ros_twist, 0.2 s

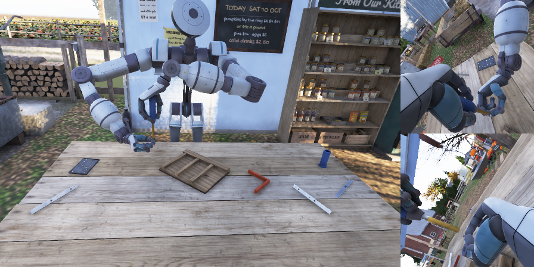R 609 -190 162, 18 98 8, 98 -17 -12, 0, tips 24 50 133, 28 65 135, 9 55 82. L 612 -201 316, 11 10 -99, -21 97 8, 22, tips 22 -31 153, 33 -74 154, 8 -71 155. Base. Camera 1712 -74 750, -90 10 -43, 8 100 5

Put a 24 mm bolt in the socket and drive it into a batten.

right_twist: {linear: {x: 0.000, y: 0.000, z: 0.000}, angular: {x: 0.00, y: 0.00, z: 0.00}}
right_gripper: {position: 0.000}
right_thumb: {thumb_x: 0.000, thumb_y: 0.000, thumb_z: 0.000}
right_index: {index_x: 0.000, index_y: 0.000, index_z: 0.000}
right_middle: {middle_x: 0.000, middle_y: 0.000, middle_z: 0.000}
left_twist: {linear: {x: 0.002, y: 0.000, z: -0.004}, angular: {x: 0.00, y: 0.00, z: 0.00}}
left_gripper: {position: 0.007}
left_thumb: {thumb_x: 0.000, thumb_y: 0.000, thumb_z: 0.000}
left_index: {index_x: 0.000, index_y: 0.000, index_z: 0.000}
left_middle: {middle_x: 0.000, middle_y: 0.000, middle_z: 0.000}
cmd_vel: {linear: {x: 0.000, y: 0.000}, angular: {z: 0.00}}
